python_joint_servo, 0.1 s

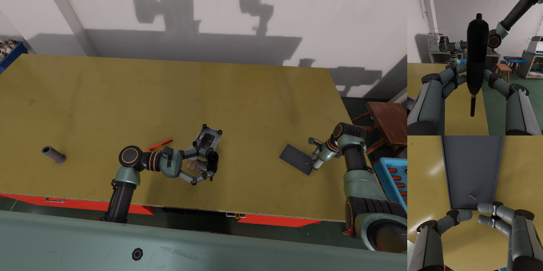R joints 24 25 54 23 -81 14, 513 -461 36, 0 0 -100, 88 -48 0, 8, tips 0 -13 129, 12 12 130, -12 12 130. L joints -14 1 110 91 -90 6, 340 9 287, -1 -100 0, -100 1 0, 27, tips 0 22 145, 12 -21 146, -12 -22 146. Torso joints 811. Base. Camera 123 6 799, 54 5 -84, 10 -100 0
right.servo_j([0.422, 0.437, 0.944, 0.401, -1.421, 0.247])
right.gripper.move(0.008)
right.move_thumb(0.000, -0.013, 0.129)
right.move_index(0.012, 0.012, 0.130)
right.move_middle(-0.012, 0.012, 0.130)
left.servo_j([-0.243, 0.025, 1.927, 1.596, -1.566, 0.110])
left.gripper.move(0.027)
left.move_thumb(0.000, 0.022, 0.145)
left.move_index(0.012, -0.021, 0.146)
left.move_middle(-0.012, -0.022, 0.146)
torso.move(0.811)
base.move(0.000, 0.000, 0.000)

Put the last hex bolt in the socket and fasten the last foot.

right.servo_j([0.429, 0.430, 0.925, 0.394, -1.410, 0.252])
right.move_index(0.012, 0.012, 0.131)
right.move_middle(-0.012, 0.013, 0.130)
left.servo_j([-0.243, 0.026, 1.928, 1.597, -1.566, 0.111])
left.gripper.move(0.012)
left.move_thumb(0.000, 0.001, 0.137)
left.move_index(0.012, -0.002, 0.138)
left.move_middle(-0.012, -0.005, 0.141)
